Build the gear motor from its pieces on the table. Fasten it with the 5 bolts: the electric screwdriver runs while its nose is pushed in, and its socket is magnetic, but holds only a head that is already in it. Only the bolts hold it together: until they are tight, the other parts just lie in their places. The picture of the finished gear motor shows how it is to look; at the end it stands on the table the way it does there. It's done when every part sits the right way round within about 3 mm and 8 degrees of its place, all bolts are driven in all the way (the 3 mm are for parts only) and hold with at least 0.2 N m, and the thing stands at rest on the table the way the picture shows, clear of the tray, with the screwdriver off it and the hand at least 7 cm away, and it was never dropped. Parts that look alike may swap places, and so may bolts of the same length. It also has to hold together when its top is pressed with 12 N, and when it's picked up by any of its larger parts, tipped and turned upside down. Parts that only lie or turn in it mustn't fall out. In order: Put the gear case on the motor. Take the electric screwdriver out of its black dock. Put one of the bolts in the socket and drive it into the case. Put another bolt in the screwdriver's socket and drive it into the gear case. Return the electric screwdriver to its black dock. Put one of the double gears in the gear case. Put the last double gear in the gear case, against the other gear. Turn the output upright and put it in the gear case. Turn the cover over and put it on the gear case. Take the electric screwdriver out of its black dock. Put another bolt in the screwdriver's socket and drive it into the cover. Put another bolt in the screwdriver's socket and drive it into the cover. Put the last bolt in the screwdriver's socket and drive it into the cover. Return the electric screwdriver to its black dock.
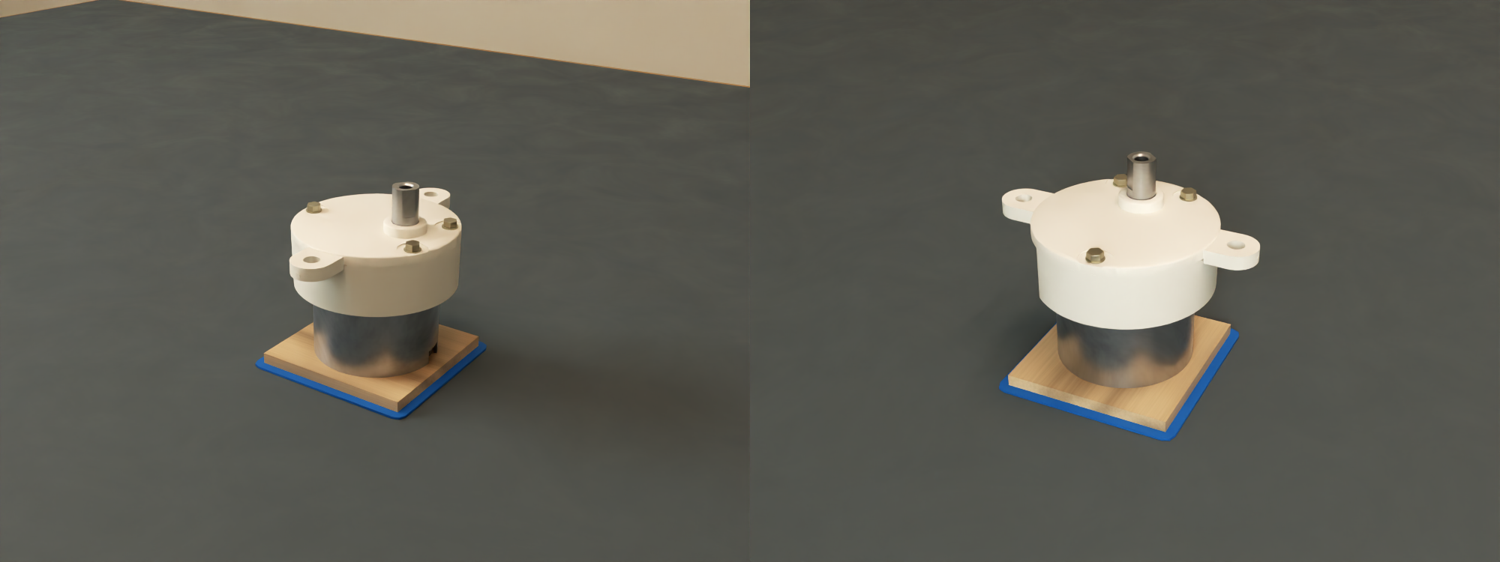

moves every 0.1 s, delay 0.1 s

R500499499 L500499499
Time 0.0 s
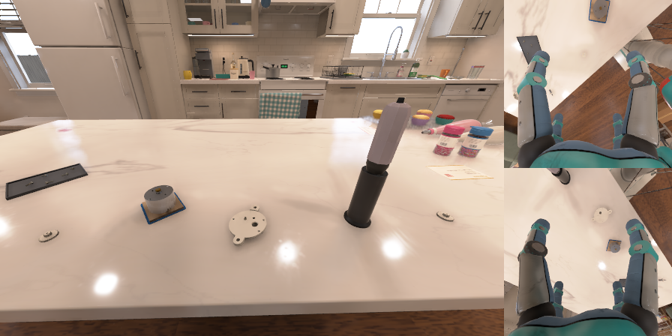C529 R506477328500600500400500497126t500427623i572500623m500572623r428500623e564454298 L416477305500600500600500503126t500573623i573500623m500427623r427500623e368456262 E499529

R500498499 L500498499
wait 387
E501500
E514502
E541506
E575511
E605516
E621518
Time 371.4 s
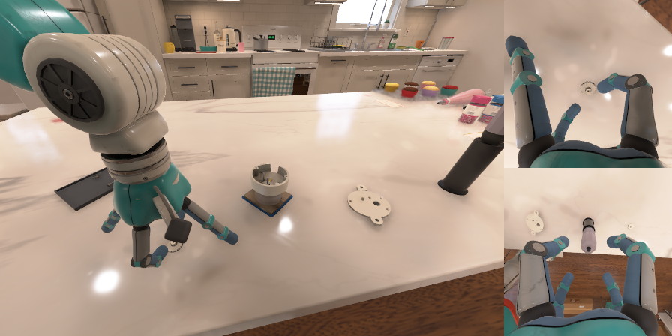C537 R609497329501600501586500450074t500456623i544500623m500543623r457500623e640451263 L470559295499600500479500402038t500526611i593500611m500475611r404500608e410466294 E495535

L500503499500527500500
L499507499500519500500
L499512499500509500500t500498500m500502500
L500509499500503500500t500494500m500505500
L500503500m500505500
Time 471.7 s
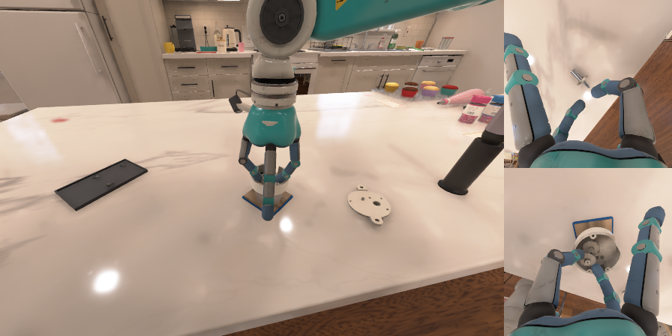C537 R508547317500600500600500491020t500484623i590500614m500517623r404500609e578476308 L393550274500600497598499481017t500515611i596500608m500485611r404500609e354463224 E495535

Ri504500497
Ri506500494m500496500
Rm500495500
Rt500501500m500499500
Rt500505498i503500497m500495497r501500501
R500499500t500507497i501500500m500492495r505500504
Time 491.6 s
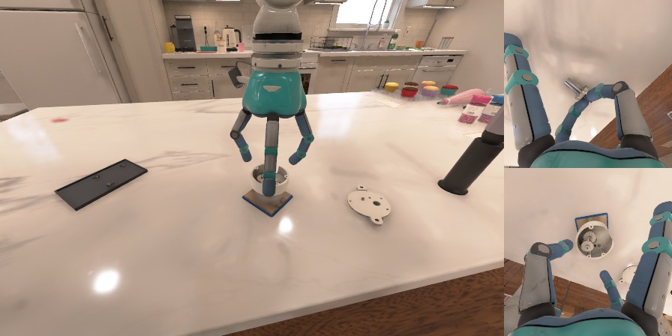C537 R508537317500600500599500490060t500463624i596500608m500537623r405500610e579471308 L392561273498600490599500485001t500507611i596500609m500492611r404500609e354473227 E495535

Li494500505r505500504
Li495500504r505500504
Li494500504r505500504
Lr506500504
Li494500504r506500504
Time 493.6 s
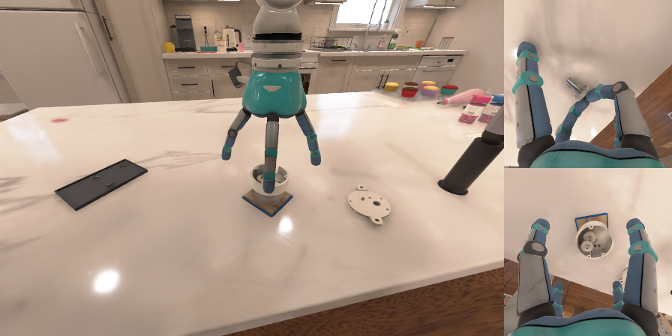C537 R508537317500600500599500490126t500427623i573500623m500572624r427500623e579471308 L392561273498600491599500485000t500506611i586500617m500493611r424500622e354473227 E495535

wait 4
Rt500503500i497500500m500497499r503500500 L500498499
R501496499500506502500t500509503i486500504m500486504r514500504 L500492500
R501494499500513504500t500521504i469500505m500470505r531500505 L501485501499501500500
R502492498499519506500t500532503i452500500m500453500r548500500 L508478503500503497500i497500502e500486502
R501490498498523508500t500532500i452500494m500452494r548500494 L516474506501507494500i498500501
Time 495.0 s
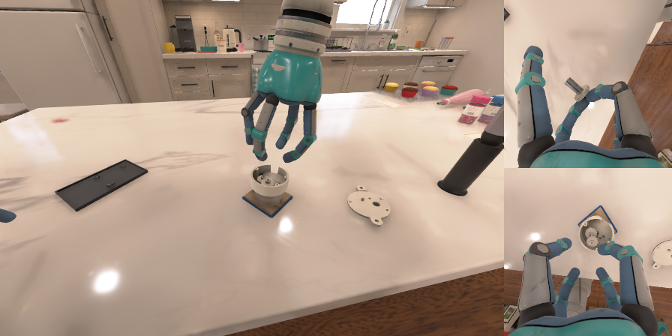C535 R507537314480598498574514435079t500451624i543500625m500543625r457500624e589477304 L408555278517598493590482460000t500506611i580500620m500493611r424500622e354479232 E495535

R503490498493525507500t500501500i503500499m500503499r497500499 L541488516507516486500i497500501
R502490498492525507500t500493499i508500499m500508499r492500499 L541488516508516486500i498500501
R501490498491524508500t500498499i503500499m500503499r497500499 L541488517509516486500i498500501
R502490498491524508500t500501499i500500499m500500499r500500499 L541489517510515486500i498500501
R502490498490524507500t500504500i496500500m500496500r504500500 L541488517510515486500
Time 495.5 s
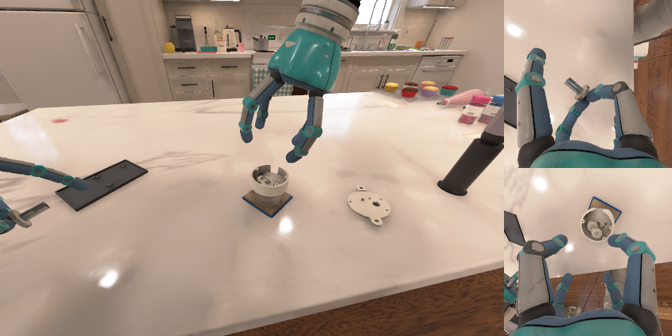C535 R507533314465594497535510407076t500455623i545500623m500545623r455500623e598479301 L431549288541591498567469432000t500506611i577500622m500493611r424500622e358489241 E495535

R502490498489524507500t500504500i495500500m500494500r506500500 L541487518511515487500i499500500
R502491498488523507500t500514498i481500496m500481496r519500497 L540488518512514487500
R503491498488523508500t500525493i466500488m500466488r534500489 L540488517512513487500
R503490498487523507500t500528490i463500484m500463484r537500484 L540488517513513487500e516517520
R502490497486522507500t500527487i466500481m500466480r534500480 L541488516514513488500
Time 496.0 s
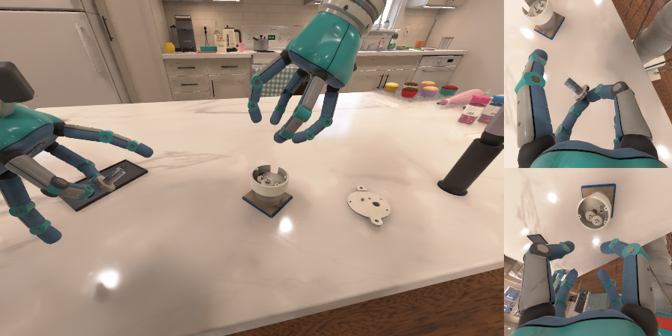C535 R508529313453588496495493400042t500471621i526500619m500526620r474500620e604481298 L452544297560580502541472413000t500506611i575500622m500493611r424500622e364497250 E495535

R501490498486522507500t500492506i514500509m500514509r486500509 L541488516515512488500
R501490497485521507500t500485509i520500512m500520512r480500512e512500493 L540488517515511487500
R500493497485520507500t500485508i517500510m500516510r483500510 L539490516515510488500
R492504497487516506500t500496502m500507503 L538494513513508490500
R484514496490512504500t500500501m500502501r498500501 L534498510510506493500
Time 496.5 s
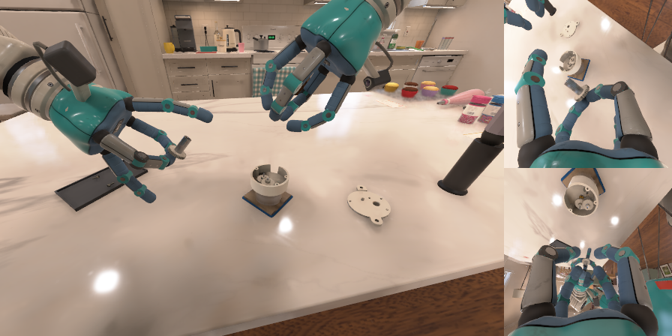C537 R510518314439579495457462418036t500475622i523500622m500523623r477500622e612477296 L478532309579561506513493401000t500506611i575500622m500493611r424500622e379503264 E495535

R482517497495506502500 L526503506506503496500
R486514498498502501500 L517505503503501498500
R492506499 L509503500
hold
R500498499
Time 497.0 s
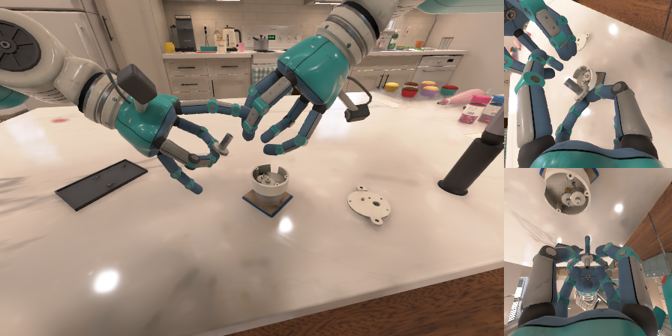C537 R503525313436577494452454425036t500475623i524500623m500524623r476500623e607482298 L489534312582556507509500400000t500506611i575500622m500493611r424500622e385507267 E495535

hold
hold
hold
hold
hold
hold
hold
hold
hold
Lm500509493
hold
hold
hold
hold
hold
hold
hold
hold
hold
Lt500496497
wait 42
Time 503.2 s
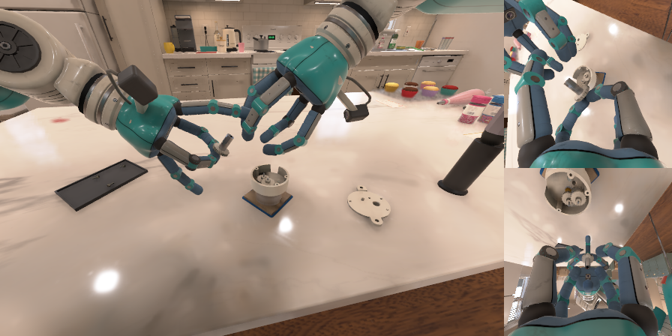C537 R503525313436577494452455425036t500475623i524500623m500524623r476500623e607482298 L488534312582556507509500400000t500506611i575500622m500493611r424500622e385507267 E495535

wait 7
R494499499501500499500
R487500499501500497500
R481500498500500497500
R478500498500500497500
R481501498
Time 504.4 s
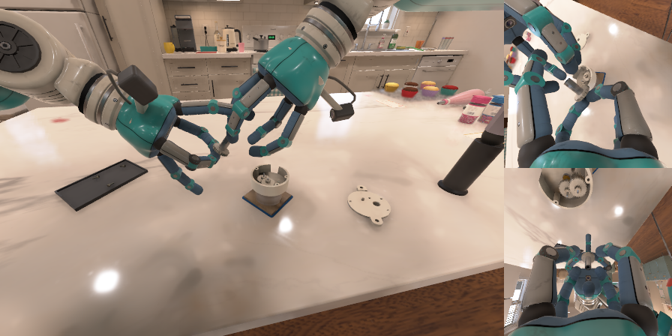C537 R497526313439579494451456425036t500475623i524500623m500524623r476500623e602482301 L489534312582556507509500400000t500506611i575500622m500493611r424500622e385507267 E495535

R486503498 Lt500496498
R492502498
Lm500509492
hold
Rt500501500i499500500m500499500r501500500 Lt500496497
Rt500504500i496500500m500495500r504500500
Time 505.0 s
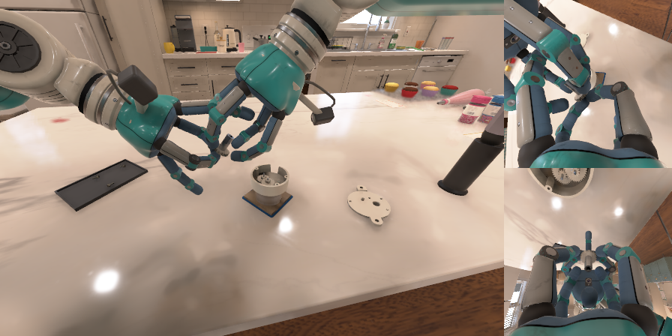C537 R492528312440580495450457424036t500475623i524500623m500524623r476500623e595483303 L488534312582556507509500400000t500506611i575500622m500493611r424500622e385507267 E495535

Rt500504500
Rt500504500i496500500m500495500r504500500
Rt500504500i496500500m500495500r504500500
Rt500504500i496500500m500495500r504500500
Rt500504500i496500500m500495500r504500500
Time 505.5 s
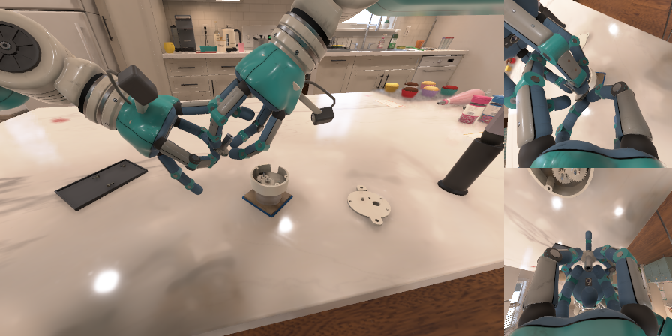C537 R492528312440580495450457424025t500480623i520500623m500519623r480500623e595483303 L488534312582556507509500400000t500506611i575500622m500493611r424500622e385507267 E495535

Rt500504500i496500500m500495500r505500500
Rt500504500i496500500m500495500r505500500
Rt500504500i496500500m500495500r505500500
Rt500504500i495500500m500495500r505500500
Rt500504500i495500500m500494500r505500500
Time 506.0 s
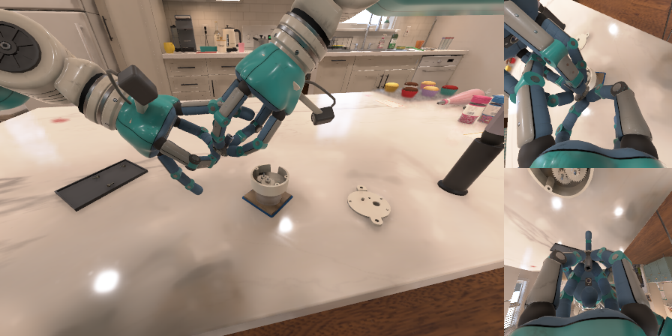C537 R492528312440580495450457425012t500487623i514500623m500512623r487500623e595483303 L488534312582556507509500400000t500506611i575500622m500493611r424500622e385507267 E495535

Rt500504500i495500500m500499499r505500500
Rt500501499i499500499m500497498r502500499
Rt500504497i494500496m500491495r507500496
Rt500507496i489500494m500486493r511500493
Rt500508496i488500494m500486493r512500493
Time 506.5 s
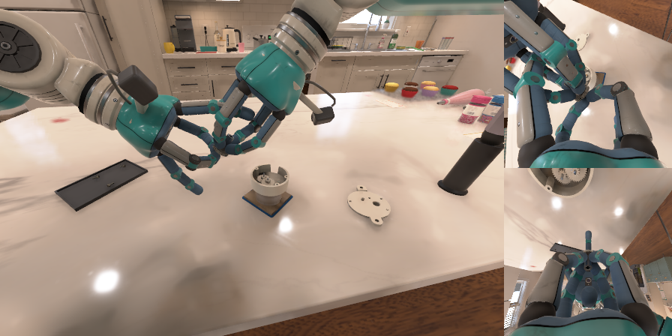C537 R492528312440579495450457424006t500490623i510500623m500510623r491500623e595483303 L489534312582556507509500400000t500506611i575500622m500493611r424500622e385508267 E495535

Rr511500494
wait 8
Ri489500494
hold
hold
hold
hold
Lt500498499m500505496
Lt500499500m500501500
Lt500501500m500499500
Lt500503500m500497500
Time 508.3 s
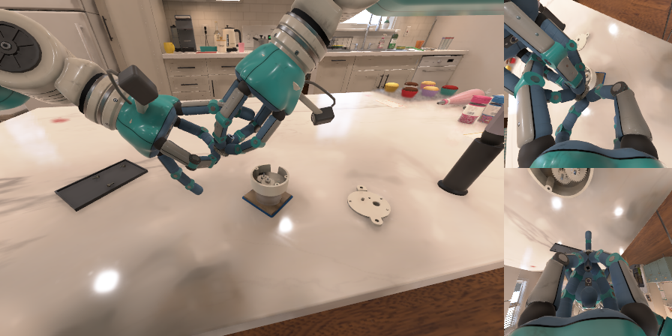C537 R492528312440580495450457425006t500490623i510500623m500509624r491500623e595483303 L488534312582556507509500400000t500506611i575500622m500492612r424500622e385507267 E495535

Lt500505500m500496500
Lt500508500i505500498m500493500r495500498
Lt500507500i513500493m500494500r487500493
Li514500492r486500492
Li511500493r489500493
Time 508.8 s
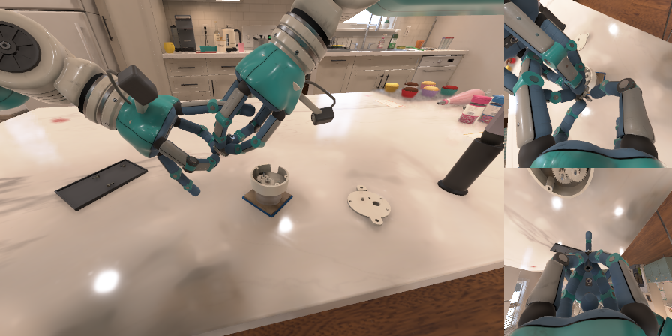C537 R492528312440580495450457425006t500490623i510500623m500509624r491500623e595483303 L488534312582556507509500400015t500515611i583500618m500486611r416500618e385507267 E495535

Li510500493r491500493
L497497499r494500495
L490494498i505500496r495500496
Rm501487493 L481491497
Rm501487493 L474488497
